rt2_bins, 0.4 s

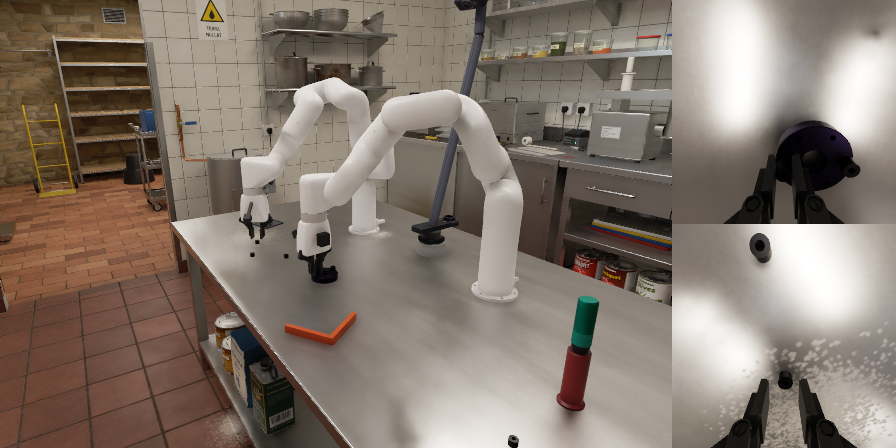R 481 -430 46, 0 0 -100, 79 -61 -1, 30. L 452 -17 48, 0 0 -100, -99 -13 0, 16. Camera 1022 1076 584, -48 -82 -31, -86 51 -2

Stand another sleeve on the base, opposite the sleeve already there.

0 128 128 128 128 128 128 169 129 128 126 128 128 128 255
